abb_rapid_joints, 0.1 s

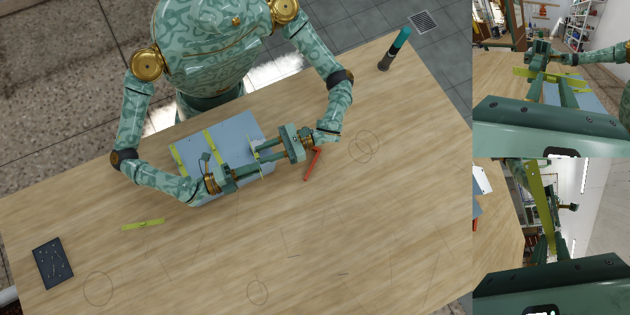R joints 67 41 -40 100 154 -50 29, 581 -74 279, 13 98 16, -16 -14 98, 17. L joints 81 23 -45 91 138 -71 -34, 550 -43 279, -14 -98 -17, -98 16 -14, 32. Torso joints 172. Base. Camera 862 -271 1384, -29 13 -95, 43 90 0
T_ROB_R: MoveAbsJ [67.1,40.9,-40.3,99.6,153.8,-49.7,28.8], vmax, fine, tool0;
T_ROB_R: g_MoveTo 16.8;
T_ROB_L: MoveAbsJ [80.9,22.6,-45.4,91.4,137.6,-71.0,-34.1], vmax, fine, tool0;
T_ROB_L: g_MoveTo 31.7;
Set_torso [172.4];
Set_base [0.0,0.0,0.0];

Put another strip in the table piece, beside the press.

T_ROB_R: g_MoveTo 0.0;
T_ROB_L: MoveAbsJ [80.9,22.3,-45.6,91.5,137.0,-70.5,-34.0], vmax, fine, tool0;
